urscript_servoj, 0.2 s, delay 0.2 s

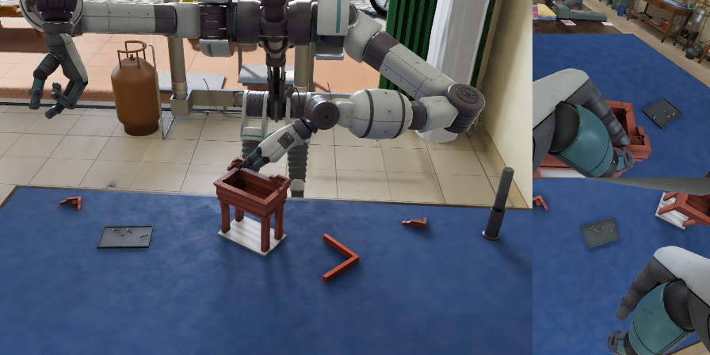R joints 135 59 -83 86 91 -100 -107, 782 -480 1252, 60 -44 -67, -40 57 -72, 7, tips 22 38 153, 23 78 155, 9 55 93. L joints 86 53 -70 132 62 -45 74, 536 -43 973, -29 -65 -71, -93 36 5, 0, tips 22 -45 153, 25 -67 156, 9 -56 79. Torso joints 431. Base. Camera 1868 103 1803, -83 -6 -55, -7 100 0
servoj([2.3571, 1.0250, -1.4529, 1.5013, 1.5851, -1.7514, -1.8633]) # right
rq_move(239) # right
set_thumb([0.022, 0.038, 0.153]) # right
set_index([0.023, 0.078, 0.155]) # right
set_middle([0.009, 0.055, 0.093]) # right
servoj([1.4926, 0.9179, -1.2211, 2.3002, 1.0863, -0.7799, 1.2834]) # left
rq_move(255) # left
set_thumb([0.022, -0.045, 0.153]) # left
set_index([0.025, -0.067, 0.156]) # left
set_middle([0.009, -0.056, 0.079]) # left
set_torso([0.431])
set_base([0.000, 0.000, 0.0000])

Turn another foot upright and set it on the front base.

servoj([1.4851, 0.9217, -1.2259, 2.2918, 1.0932, -0.7595, 1.2522]) # left
set_thumb([0.024, -0.056, 0.150]) # left
set_index([0.027, -0.055, 0.151]) # left
set_base([0.000, 0.000, -0.0001])
